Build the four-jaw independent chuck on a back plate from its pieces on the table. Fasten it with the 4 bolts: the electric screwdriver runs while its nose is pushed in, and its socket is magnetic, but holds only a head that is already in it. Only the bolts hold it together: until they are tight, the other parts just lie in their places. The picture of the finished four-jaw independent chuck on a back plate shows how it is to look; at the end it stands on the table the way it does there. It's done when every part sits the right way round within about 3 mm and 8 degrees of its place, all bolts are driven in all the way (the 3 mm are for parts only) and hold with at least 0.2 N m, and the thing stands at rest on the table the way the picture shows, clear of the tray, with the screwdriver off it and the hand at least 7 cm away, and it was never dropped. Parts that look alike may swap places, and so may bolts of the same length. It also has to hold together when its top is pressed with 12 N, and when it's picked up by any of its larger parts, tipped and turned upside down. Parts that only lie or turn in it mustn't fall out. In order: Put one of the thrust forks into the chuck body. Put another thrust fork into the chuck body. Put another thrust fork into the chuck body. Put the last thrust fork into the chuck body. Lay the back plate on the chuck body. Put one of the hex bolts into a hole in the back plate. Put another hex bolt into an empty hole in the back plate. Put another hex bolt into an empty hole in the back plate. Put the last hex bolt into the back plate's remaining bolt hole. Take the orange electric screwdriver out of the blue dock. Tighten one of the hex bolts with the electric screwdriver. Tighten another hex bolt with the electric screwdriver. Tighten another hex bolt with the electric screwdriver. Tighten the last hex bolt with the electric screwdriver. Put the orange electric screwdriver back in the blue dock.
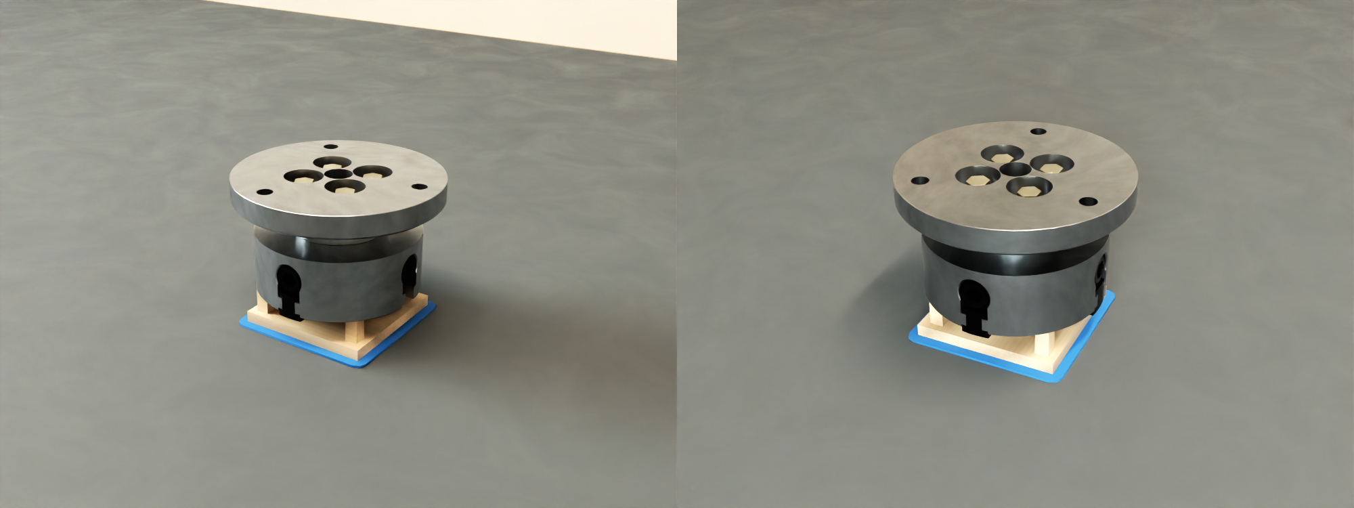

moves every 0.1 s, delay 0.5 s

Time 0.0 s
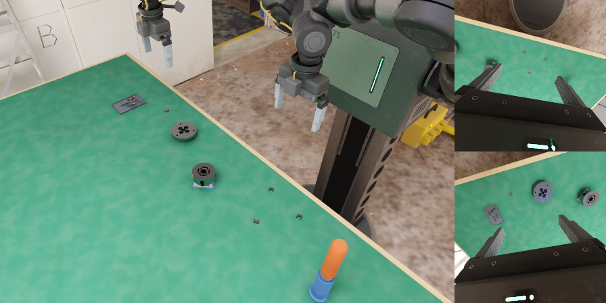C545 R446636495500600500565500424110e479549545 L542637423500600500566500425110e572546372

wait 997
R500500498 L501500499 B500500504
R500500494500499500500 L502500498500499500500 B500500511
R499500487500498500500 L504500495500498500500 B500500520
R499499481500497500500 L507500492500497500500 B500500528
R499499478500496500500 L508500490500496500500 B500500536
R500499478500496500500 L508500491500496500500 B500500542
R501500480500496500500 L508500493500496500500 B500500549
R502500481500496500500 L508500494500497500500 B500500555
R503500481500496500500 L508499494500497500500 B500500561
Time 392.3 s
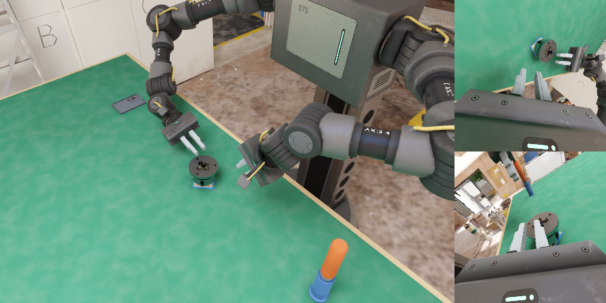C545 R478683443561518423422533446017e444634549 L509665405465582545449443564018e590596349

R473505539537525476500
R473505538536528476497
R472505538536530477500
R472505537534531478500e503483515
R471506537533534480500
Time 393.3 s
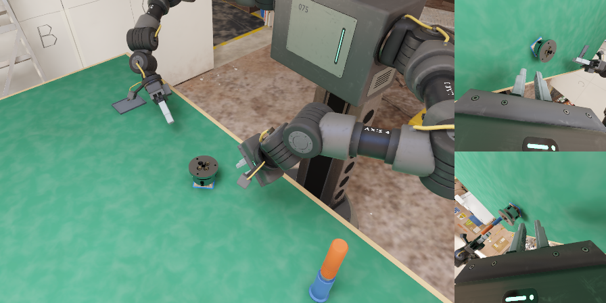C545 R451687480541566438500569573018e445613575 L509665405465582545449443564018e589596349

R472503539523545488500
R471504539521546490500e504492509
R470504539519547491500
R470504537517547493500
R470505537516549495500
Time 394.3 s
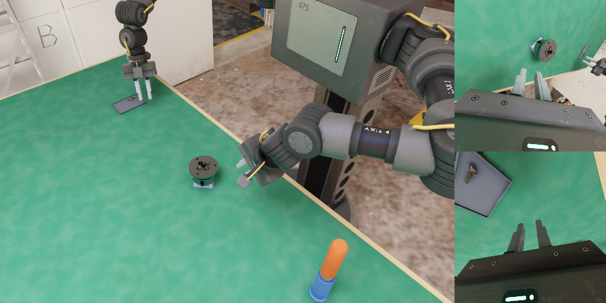C545 R422691518508594468600492502023e450605587 L509666405465582545449443564018e589595349

R487512517503528502500e499501499
R494511508502514502500
R498507503
hold
R501501500500500500500
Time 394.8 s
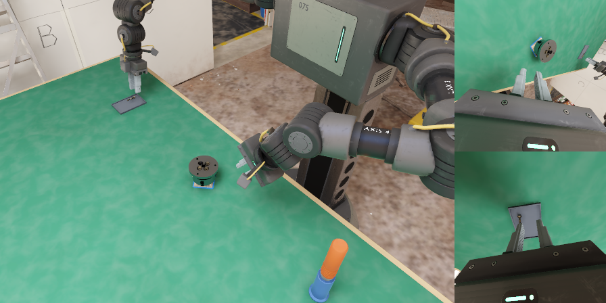C545 R409694536490599486567497426025e452606590 L509665405465582545449443564018e589595349

hold
hold
hold
hold
hold
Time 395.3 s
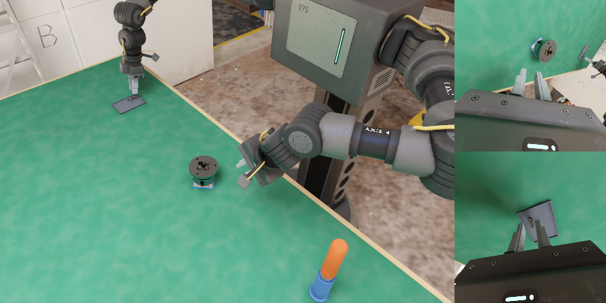C545 R406698539485599491553500415022e452607590 L509665405465582545449443564018e589596349

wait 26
R500501500500500500497
R500504501
R500508501500500500490
R500513500500500500495
R500515500
R500514500
R500510500
R500506500
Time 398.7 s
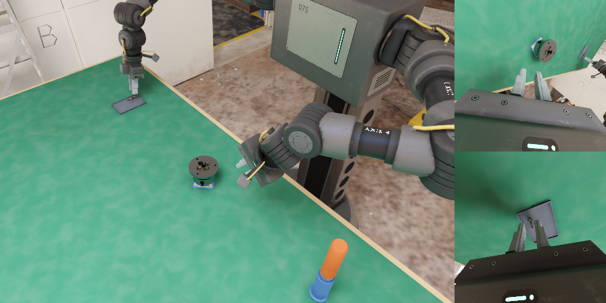C545 R406698539486599491552500415019e452607589 L509665405465582545449443564018e589596349

R501504500
hold
hold
R500500500499500500486
hold
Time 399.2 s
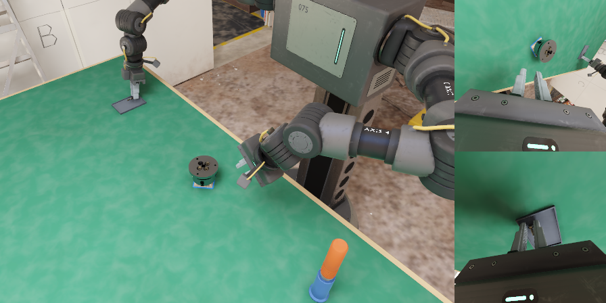C545 R406705539486599491552500415014e451609588 L509665405465582545449443564018e589596349

hold
hold
hold
hold
hold
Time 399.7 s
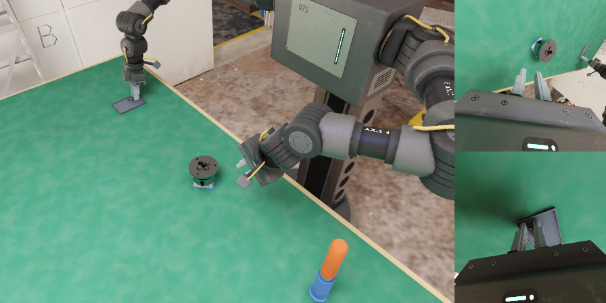C545 R407706539486598490552499415012e451610588 L509665405465582545449443564018e589596349

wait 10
R500499500
R500496500
R501491498500497500500
R506483493500487499500
R512479485499474498500
R520481474498461498500
R526487467496452499500
R529489463494447501500e496494493
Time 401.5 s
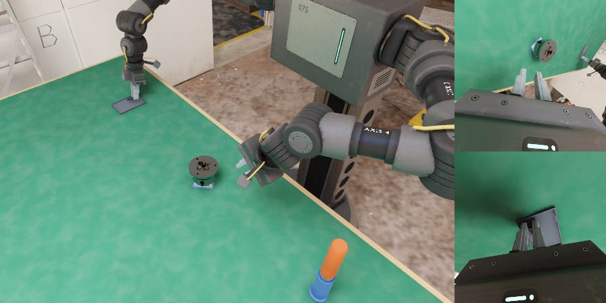C545 R406705539486598490553499415011e451610589 L509665405465582545449443564018e589596349

R530489462492446502500 Le501502500
R531490461491447503500e495495490
R531492461490447505500
R530490459487448506500
R532494460486448507500
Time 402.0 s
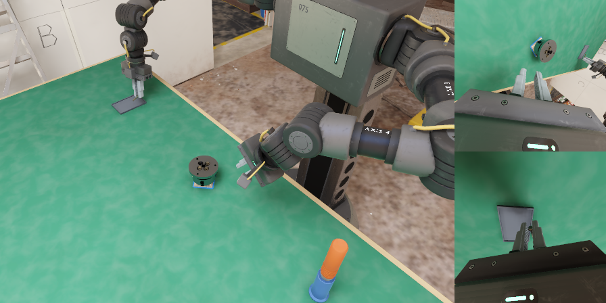C545 R415697528495598481591496458011e451607589 L509665405465582545449443564018e589596349

R530492460483449509500
R530491460482450511500e494499488
R531490461480451512500
R531488460479452514500
R531487461477454515500
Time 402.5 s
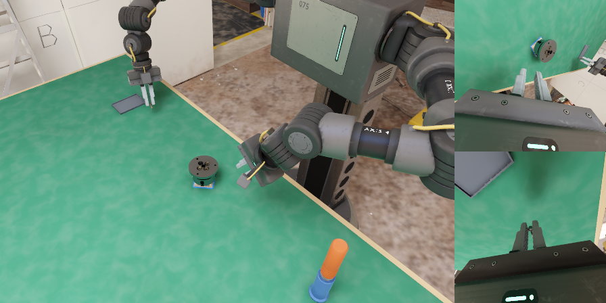C545 R430692509512594467589505546011e448606584 L509666405465582545449443564018e589595349

R532489462475455516500
R532490461473456517500e495503484
R533491461472457518500
R532491461471459520500
R531491462469460522500
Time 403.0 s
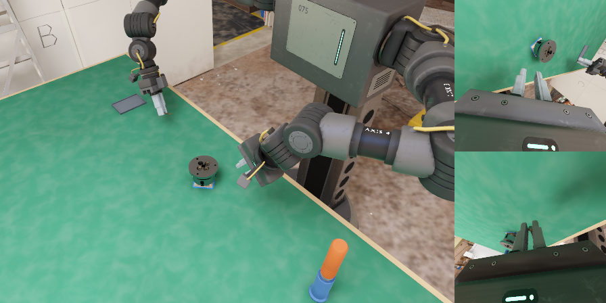C545 R445687489526585454521541589011e445606577 L509665405464582545449443564018e590596349

R530489461468463522500
R529489461467465523500
R530490461466466524500e496510475
R531490461464467525500
R531490463463469526500
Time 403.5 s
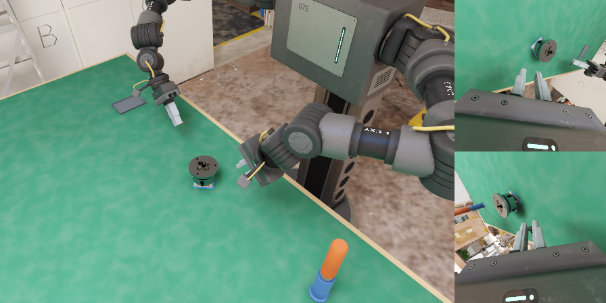C545 R461683469540571443447569549011e443608568 L509666405465582545448443564018e589596349

R529491466464473525500
R523497473469478522500e500512478
R516502481476484516500
R508506490486492509500
R503506497
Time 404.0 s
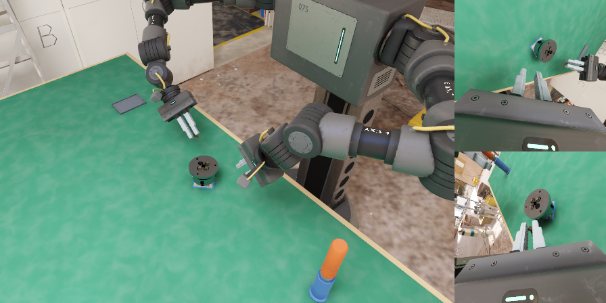C545 R476677450552554434415543469011e441614556 L509666405465582545449443564018e589596349

R501504501
R500501501500500500500
hold
hold
hold
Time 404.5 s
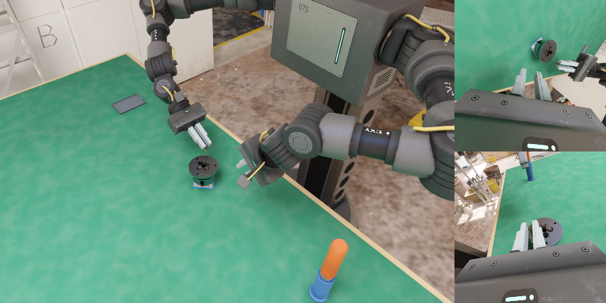C545 R485677440558542430423500437011e441620547 L509666405465582545449443564018e589596349

R500500500
hold
hold
hold
hold
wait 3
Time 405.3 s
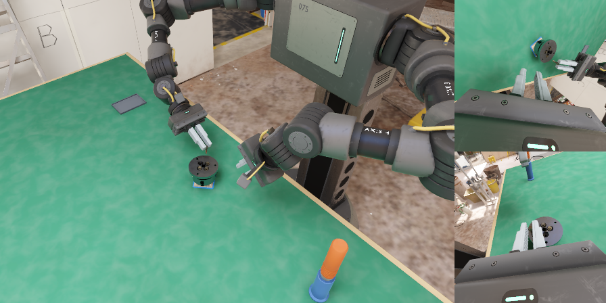C545 R485678440558541430423500437011e441621547 L509665405465582545449443564018e589596349

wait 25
R496501495
R492502489
R489504486500499501500
R488504486
R492504490
R497505495
R501506499
R502506500
R501506500
R500506500
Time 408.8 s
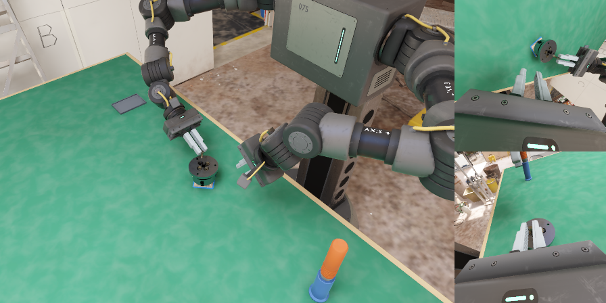C545 R481679435558542430423499436011e441621542 L509666405465582545448443564018e589596349

R500506500
R500506500499500500500
hold
R500502500498500499500
hold
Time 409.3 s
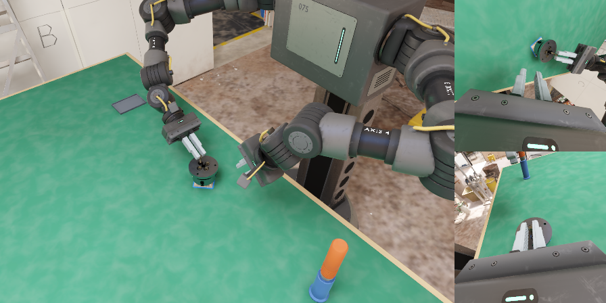C545 R480682434558542430423499436011e441623540 L509665405465582545449443564018e589596349

R500501500498500498500
R499501500497500497500
R498500501495500496500
R498500502494500495500
R498500502494501495500
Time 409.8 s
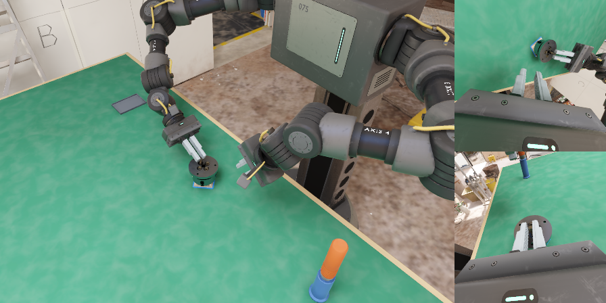C545 R480684434558541429423498436011e442625540 L509665405465582545449443564018e589596349

hold
hold
hold
hold
hold
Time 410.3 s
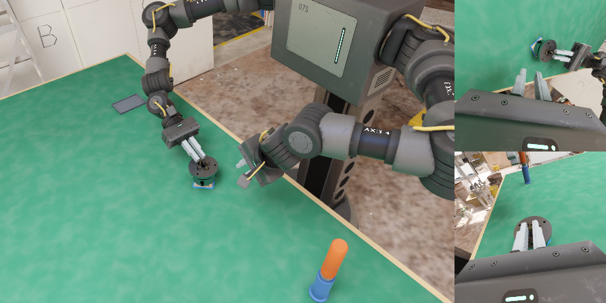C545 R480685434560533427423499436011e443629541 L509665405465582545449443564018e589596349

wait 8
R500502501
R500503501
R499505501
R499505501
R499506500
R499505500
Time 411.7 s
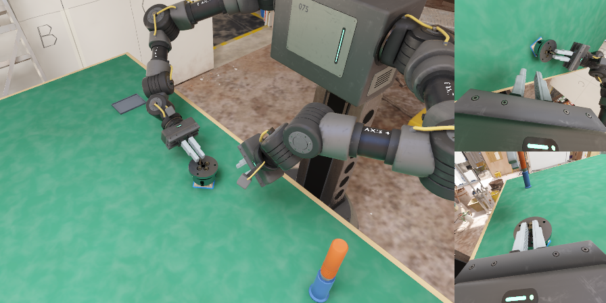C545 R480685434561529426423499436011e443631542 L509665405465582545449443564018e589596349

R499503500
R499501500500500500514
R499501500500500500506
hold
hold
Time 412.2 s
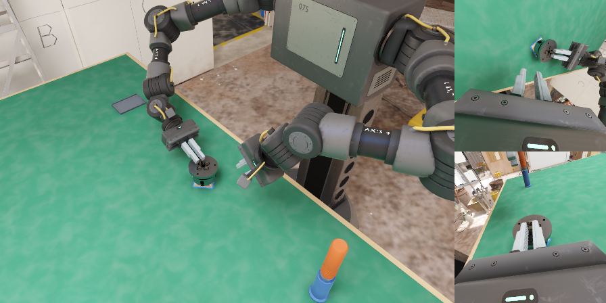C545 R480687434561529426423499436011e444632542 L509665405465582545449443564018e589596349

hold
R501499500
hold
hold
hold
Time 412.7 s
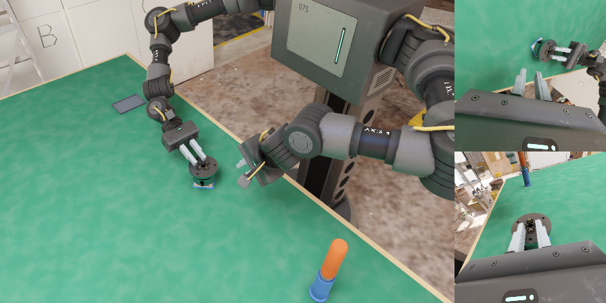C545 R479688434561529426423499436017e444632542 L509665405465582545449443564018e589596349

hold
hold
hold
hold
hold
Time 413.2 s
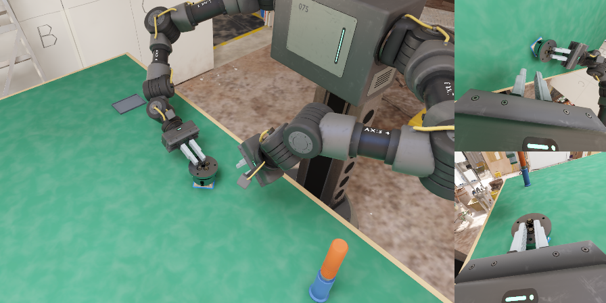C545 R479688434561529426423499436017e444632542 L509665405465582545449443564018e589596349

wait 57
R500499501 L501499499500500500505
R499497503 L504496495499500499500
R497493505 L509490489497500498508
R492487511 L517480479494500496500
R488481518 L524472469492500494506
R482477529 L529468463491500492500
R477474538e496475537 L531469460490500491506
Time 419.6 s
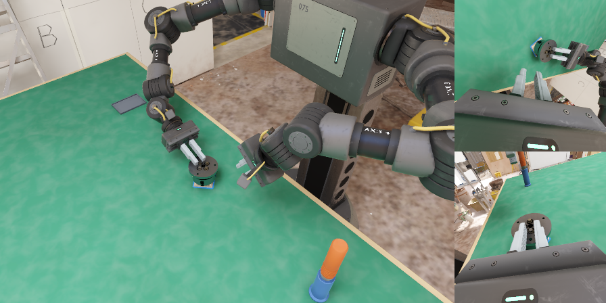C545 R479688434561529426423499436017e444632542 L509665405465582545448443564018e590596349

R474475544 L533472458490500491500e520469504
R474476546 L534475457490500492505
R474476548 L536477455490500492500e521468506
R476478548 L537480455490500491507e519464510
R477480544 L537485453489500491500e518462512
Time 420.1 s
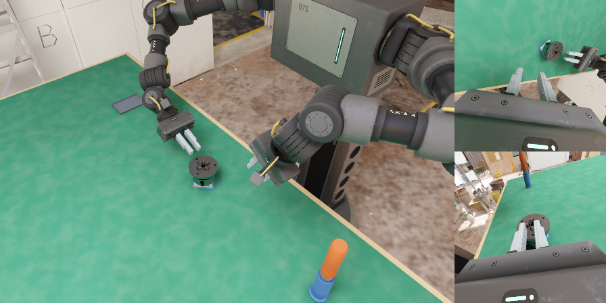C545 R475681441561529426423499437017e442627550 L518655393471589536445454569032e597586348

R480483538 L537491452489500491506e516471511
R486487527 L538496451489500491500e514476510
R491492516 L538501452490500491504
R496496507 L532506457491500492500e507492504
L525511466492500494500
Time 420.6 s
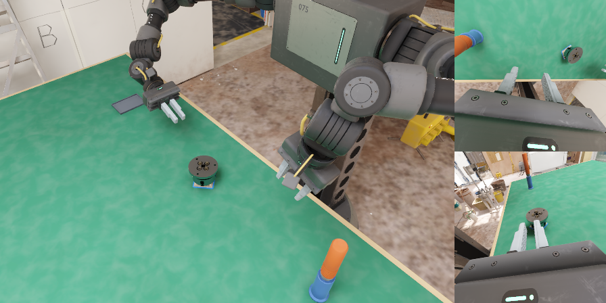C545 R462669464560529426423499437017e444615571 L535643372483596521440473575050e608571351

L514511479494500496500
L506509492
L501505498
hold
L500500500
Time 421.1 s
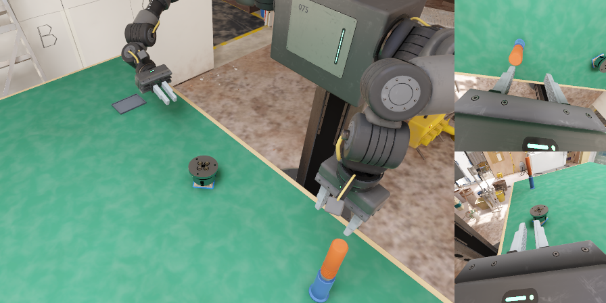C545 R455663477561529426423499437017e447610580 L553641350497600505438494578060e615561355

hold
hold
hold
hold
hold
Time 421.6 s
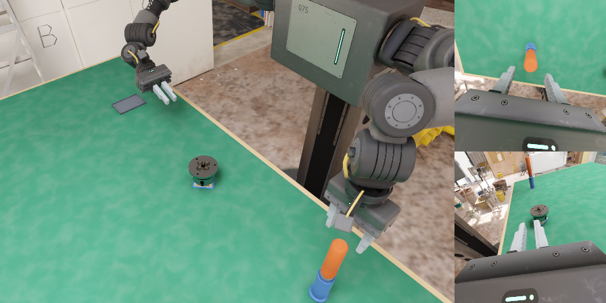C545 R455663477561529426423499436017e447610580 L556645344500600500437500578060e615562354

L500500500
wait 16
L500501500500500500497
L499506499500500500507
L498513498500500500490
L498524497501500500494
L498533498501500500490
L499538498
L499538499500500500494
L500534500
L501528501499500501493
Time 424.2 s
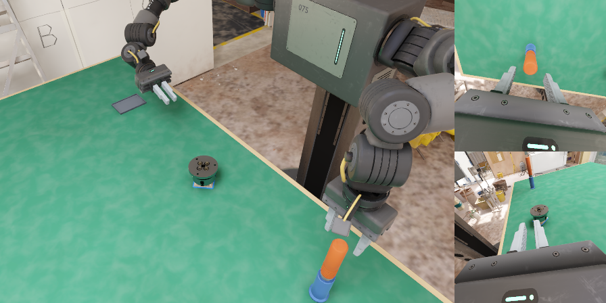C545 R455663477561529426423499436017e447610580 L556648344500600500438501578056e614564354

L501519501
L501511500
L500505500500500500500
hold
hold
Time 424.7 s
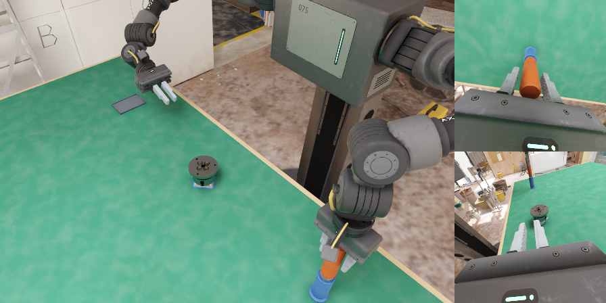C545 R455663477561529426423499436017e447610580 L555666343501600501438500578044e611573350

L500499500500500500460
L500499500500500500460
L500500500500500500460
L500500500500500500463
hold
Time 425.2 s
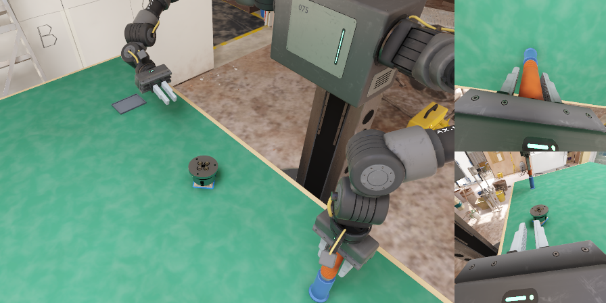C545 R455663477561529426423499436017e447610580 L555670343500600500438500578044e611576349

hold
hold
hold
hold
hold
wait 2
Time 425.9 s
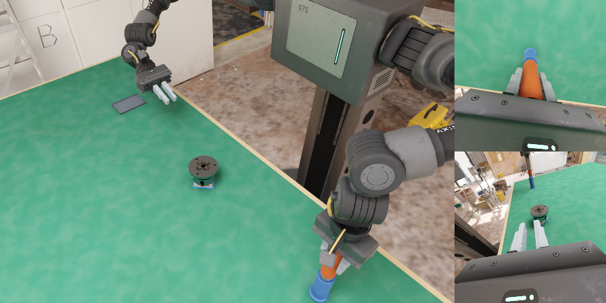C545 R455663477561529426423499436017e447610580 L555670343500600500438500578033e611576349

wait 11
L501497500
L501492500
L501481500
L500469499
L499462500
L499460500
L499461500
L499462500
L493468509e495480508
L485477520
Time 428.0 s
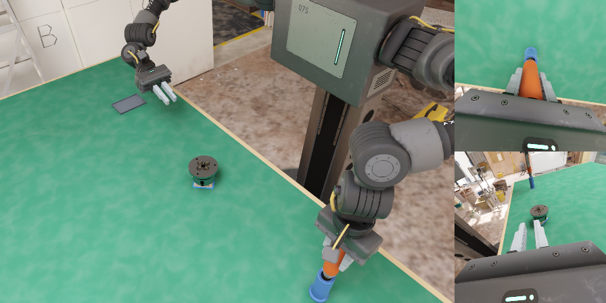C545 R455663476561529426423499436017e447610580 L556664343500600500438500578033e612573350

L475486533e477479510
L469493540e471481512
L467497544
L467500545
L466501544e463493511
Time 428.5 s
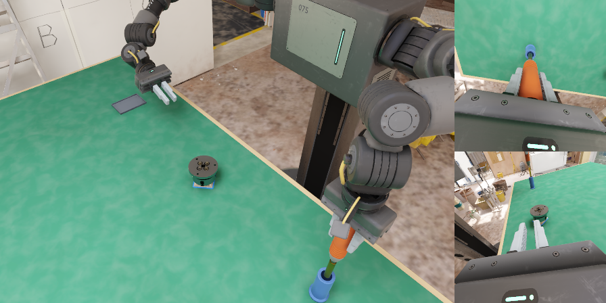C545 R456663476561529426423499436017e447610580 L555646344500600500437500578033e613564353

L466501544
L465500545
L466500545
L466500545
L467500544e460497522
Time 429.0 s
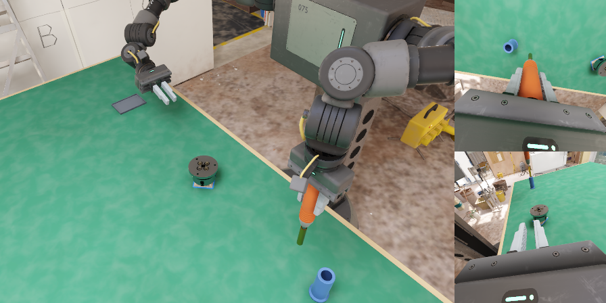C545 R455663477561529426423499436017e447610580 L540642363500600499438501578033e599557358

L467500544
L468500543
L467500544
L467500544e463500531
L467501543
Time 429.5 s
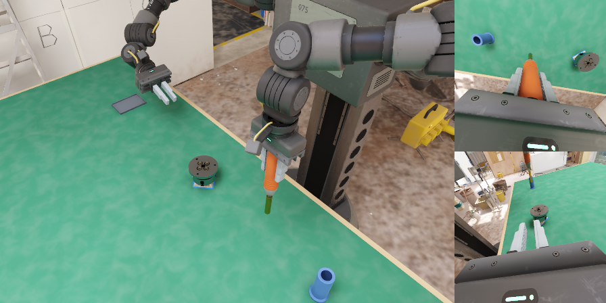C545 R455663477561529426423499436017e447610580 L523643385500600499438501578033e579555366

L466500542
L466502542
L466504542
L471508536
L478510529e479508527
